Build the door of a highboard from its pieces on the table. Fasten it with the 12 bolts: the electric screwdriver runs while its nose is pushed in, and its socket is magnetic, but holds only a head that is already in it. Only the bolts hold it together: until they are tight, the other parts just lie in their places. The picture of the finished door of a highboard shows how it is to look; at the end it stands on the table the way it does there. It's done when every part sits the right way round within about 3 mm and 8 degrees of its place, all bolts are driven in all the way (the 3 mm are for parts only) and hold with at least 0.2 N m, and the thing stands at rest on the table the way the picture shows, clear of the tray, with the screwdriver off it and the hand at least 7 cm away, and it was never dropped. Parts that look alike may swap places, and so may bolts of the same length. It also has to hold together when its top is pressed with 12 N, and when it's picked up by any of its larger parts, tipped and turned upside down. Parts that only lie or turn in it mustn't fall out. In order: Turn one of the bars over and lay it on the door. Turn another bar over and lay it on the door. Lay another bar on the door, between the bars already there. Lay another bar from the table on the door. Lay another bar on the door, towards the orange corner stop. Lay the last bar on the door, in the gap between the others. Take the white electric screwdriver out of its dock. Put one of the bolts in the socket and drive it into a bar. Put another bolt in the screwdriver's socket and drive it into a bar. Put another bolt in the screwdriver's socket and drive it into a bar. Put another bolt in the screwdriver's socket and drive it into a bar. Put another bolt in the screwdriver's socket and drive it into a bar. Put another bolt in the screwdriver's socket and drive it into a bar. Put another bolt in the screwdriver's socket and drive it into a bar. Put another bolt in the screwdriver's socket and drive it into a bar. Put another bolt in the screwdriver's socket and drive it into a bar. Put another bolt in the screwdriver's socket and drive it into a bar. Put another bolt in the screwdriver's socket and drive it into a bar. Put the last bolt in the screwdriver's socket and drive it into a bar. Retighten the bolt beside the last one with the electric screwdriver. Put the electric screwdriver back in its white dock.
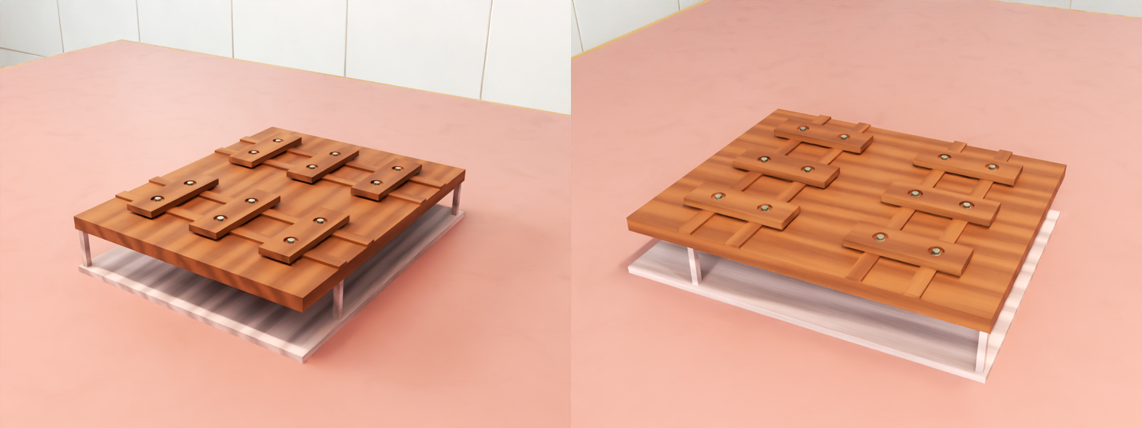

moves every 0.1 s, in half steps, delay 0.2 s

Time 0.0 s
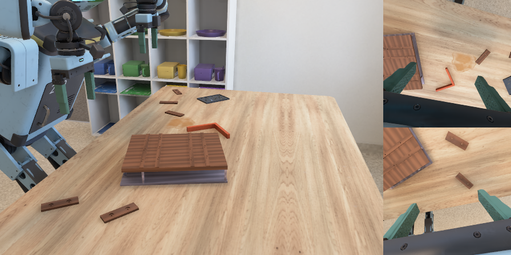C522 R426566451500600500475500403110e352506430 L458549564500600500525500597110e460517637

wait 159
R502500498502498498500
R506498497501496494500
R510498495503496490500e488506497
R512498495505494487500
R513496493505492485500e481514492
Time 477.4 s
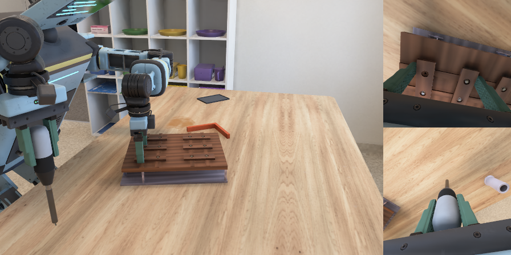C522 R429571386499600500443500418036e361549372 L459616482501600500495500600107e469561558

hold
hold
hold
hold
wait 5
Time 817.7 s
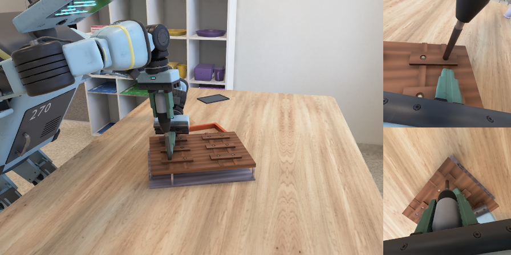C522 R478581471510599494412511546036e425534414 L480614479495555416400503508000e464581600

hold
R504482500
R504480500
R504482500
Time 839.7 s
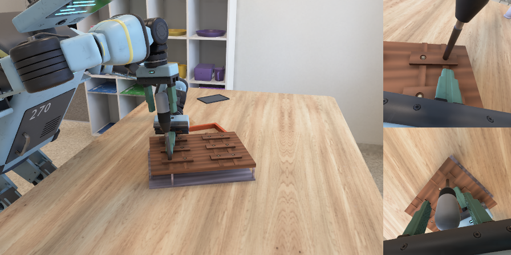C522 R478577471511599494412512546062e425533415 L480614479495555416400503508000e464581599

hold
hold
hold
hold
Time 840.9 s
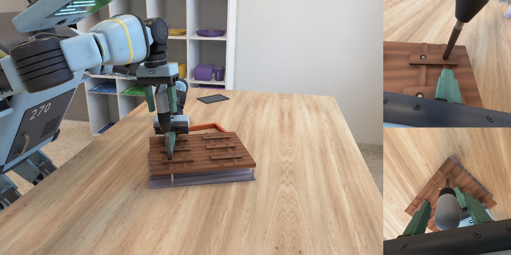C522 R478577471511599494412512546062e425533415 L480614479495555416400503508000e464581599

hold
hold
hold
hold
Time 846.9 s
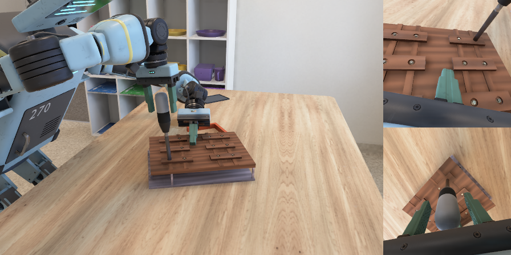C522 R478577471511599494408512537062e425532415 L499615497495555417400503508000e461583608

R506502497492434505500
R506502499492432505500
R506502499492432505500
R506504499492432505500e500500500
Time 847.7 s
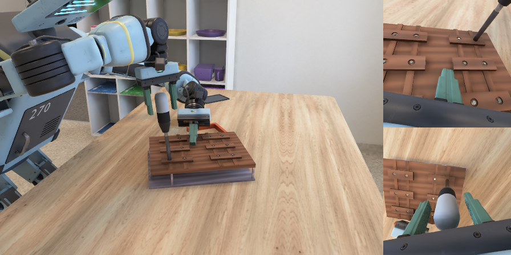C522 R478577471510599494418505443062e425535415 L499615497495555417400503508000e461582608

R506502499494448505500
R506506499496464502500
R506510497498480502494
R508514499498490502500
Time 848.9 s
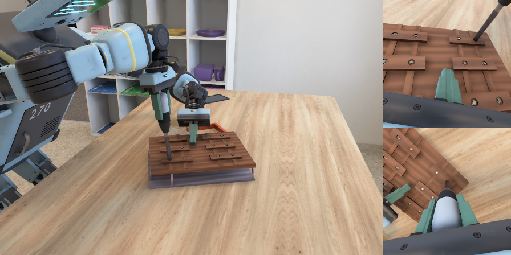C522 R478581471511599493455499410036e426538414 L499615497495555417400503508000e461583607

hold
hold
hold
hold
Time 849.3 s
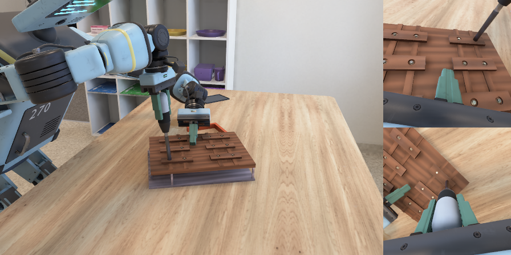C522 R478581471511599494456499410036e426538414 L499615497495555417400503508000e461583608

hold
hold
hold
hold
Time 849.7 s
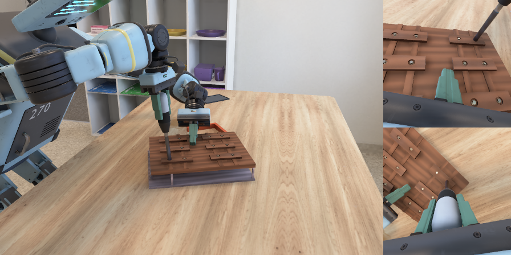C522 R478581471511599494456499410036e426538414 L499615497495555417400503508000e461583608

hold
hold
hold
hold
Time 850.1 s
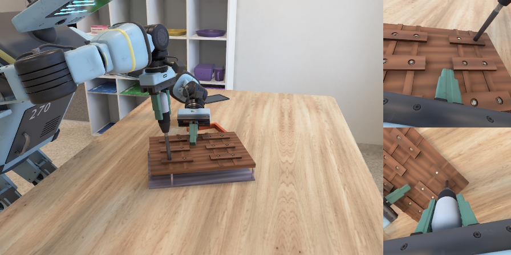C522 R478581471511599494455499410036e426538414 L499615497495555417400503508000e461583608

R506502497
R504502496
R504502496502500502500
R503502494
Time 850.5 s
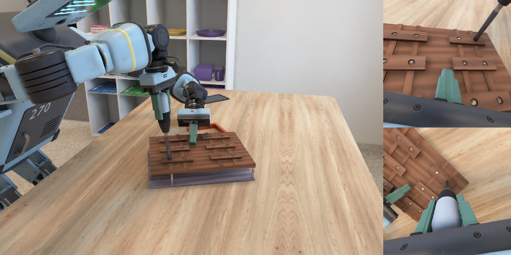C522 R478581471511599494456499410036e426538414 L499615497495555417400503508000e461583607

R503500494
R503500494504500502500
R503500492
hold
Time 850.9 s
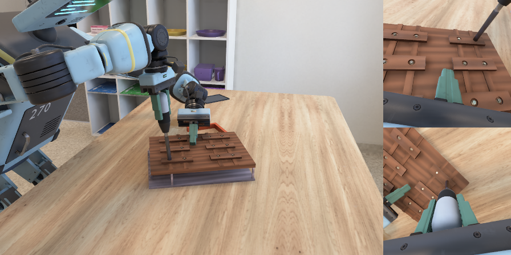C522 R478581471511599494456500410036e426538413 L499615497495555417400503508000e461583607

hold
hold
hold
hold
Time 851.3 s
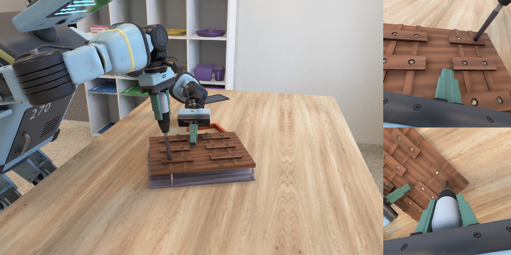C522 R478581471512599495456501410036e425539413 L499615497495555417400503508000e461583607

hold
hold
hold
hold
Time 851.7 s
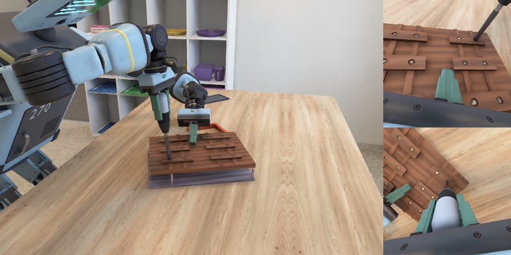C522 R478581471512599495456501410036e425539413 L499615497495555417400503508000e461583607

R503500494
R503500492
R503500492502502502500
R501500490
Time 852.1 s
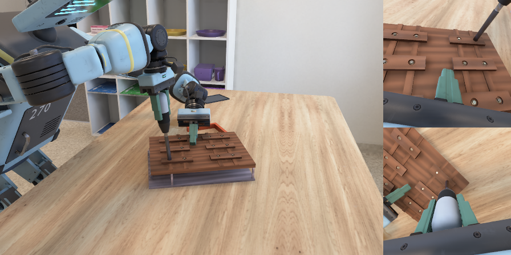C522 R478581471512599495456501410036e425539412 L499615497495555417400503508000e461583607

R501500490502500502500
R501498488
R501500488
R501498488502502502500
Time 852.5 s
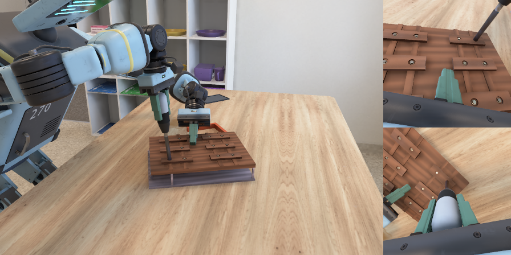C522 R478581470512599496456502410036e425539412 L499615497495555417400503508000e461583608

R501498486
R501498488502500502500
R501498488
hold
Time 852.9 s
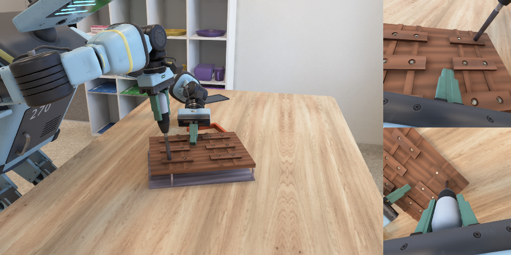C522 R478581470513599496456502410036e425539411 L499615497495555417400503508000e461583607

hold
hold
hold
hold
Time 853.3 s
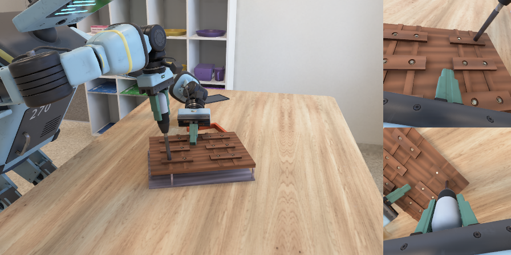C522 R477581470513599497456503410036e424539411 L499615497495555417400503508000e461583607

hold
hold
R501498488
R501498486
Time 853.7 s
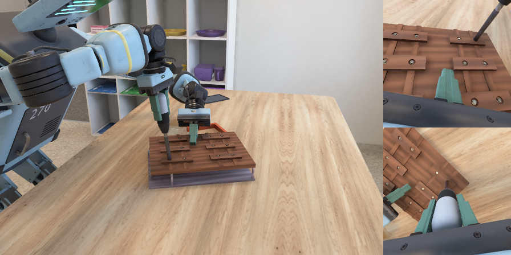C522 R477581470513599497456503410036e424539411 L499615497495555417400503508000e461583607

R498498484
R498498484504500502500
R498498484
R498496484
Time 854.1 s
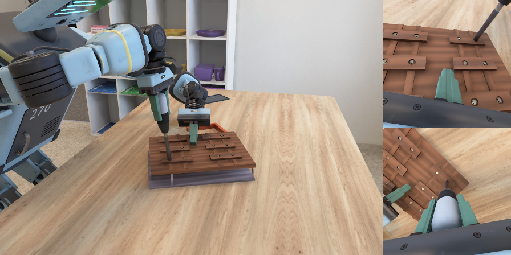C522 R477581470513599497456503410036e424539410 L499615497495555417400503508000e461583608

R498496482
hold
hold
hold
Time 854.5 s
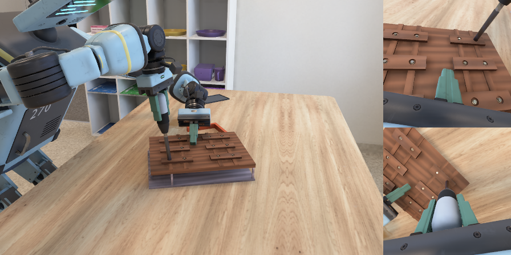C522 R477581470513599498457504410036e424539410 L499615497495555417400503508000e461583608

hold
hold
hold
hold
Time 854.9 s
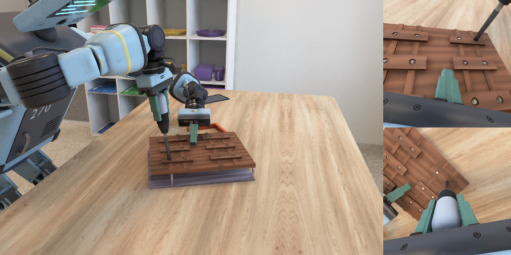C522 R477581470514599498457504410036e424539410 L499615497495555417400503508000e461583608

hold
hold
hold
R498496482504502504500
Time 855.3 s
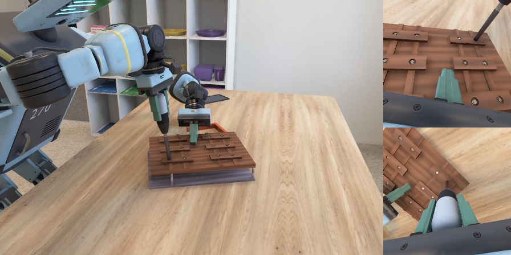C522 R477581470514599498457504410036e424539410 L499615497495555417400503508000e461583608

R498496480
R498496478
R498494478
R496494478
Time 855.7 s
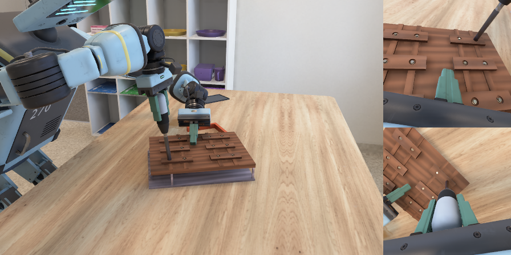C522 R477581470514599498456504410036e424539409 L499615497495555417400503508000e461583608

R496494476504502502500
hold
R495494474504500502500
Re486494483
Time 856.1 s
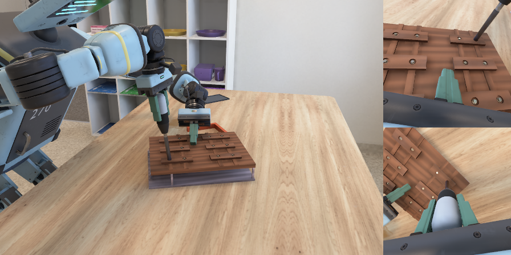C522 R477581469514599499456505410036e423540409 L499615497495555416400503508000e461583608

hold
hold
hold
hold
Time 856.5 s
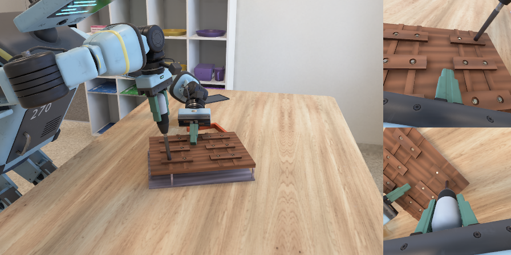C522 R477581469514599499457505410036e423539408 L499615497495555416400503508000e461583608

hold
hold
hold
hold
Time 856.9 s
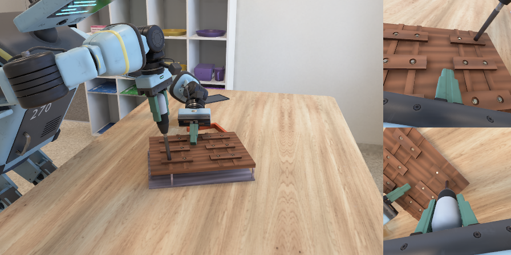C522 R477581469514599499457506410036e423539408 L499615497495555417400503508000e461583608

hold
R495492474504502502500
R493492475
R493492473
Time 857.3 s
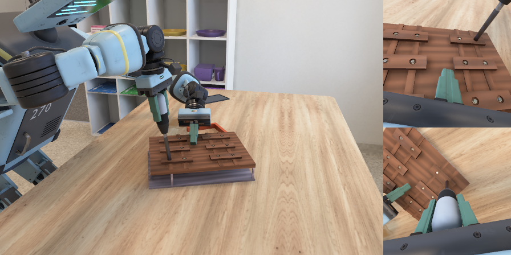C522 R477581469514599500457506410036e423539408 L499615497495555417400503508000e461583608

R493492473
R493492473504502502500
R493492471
R493492471506502501500
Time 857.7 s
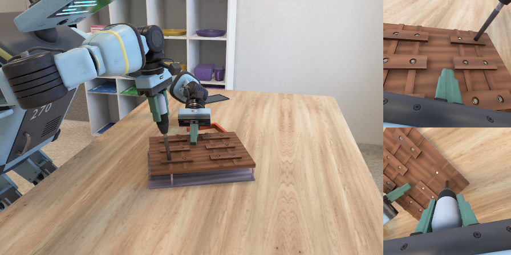C522 R477581469514599500457506410036e422539408 L499615497495555416400503508000e461583608

R491492471
hold
hold
hold
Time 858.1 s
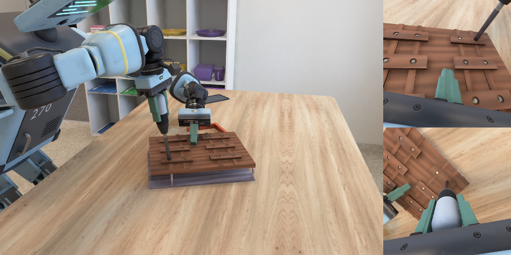C522 R477581469515599501457507410036e422539407 L499615497495555416400503508000e461583608

hold
hold
hold
hold
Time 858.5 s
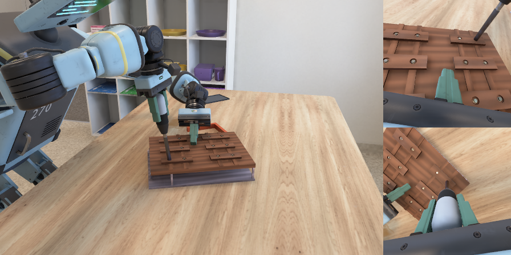C522 R477581468515599501457507410036e422539407 L499615497495555416400503508000e461583608

hold
R493492473
hold
R493492473
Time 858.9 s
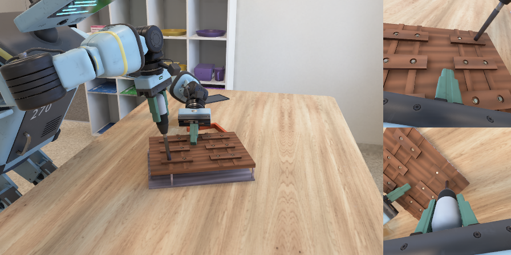C522 R477581468514599501457507410036e422539407 L499615497495555416400503508000e461583608

hold
hold
hold
hold
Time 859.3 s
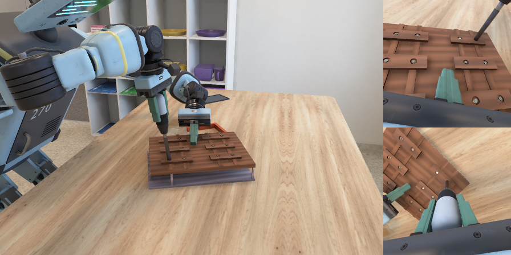C522 R477581468515599501457507410036e422539407 L499615497495555416400503508000e461583608

hold
hold
hold
hold
